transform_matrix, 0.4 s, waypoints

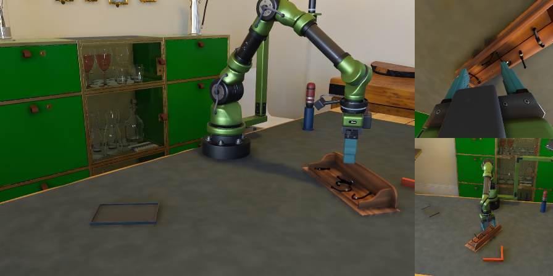R 427 47 92, -5 12 -99, 48 -87 -13, 69. Camera 920 -933 443, -71 65 -29, 68 74 0
matrix: 0.878 0.476 -0.047 0.427 0.478 -0.870 0.120 0.047 0.016 -0.128 -0.992 0.092; gripper: 0.069

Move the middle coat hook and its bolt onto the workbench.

matrix: 0.990 -0.130 -0.060 0.423 -0.110 -0.958 0.264 0.038 -0.092 -0.254 -0.963 0.087; gripper: 0.045
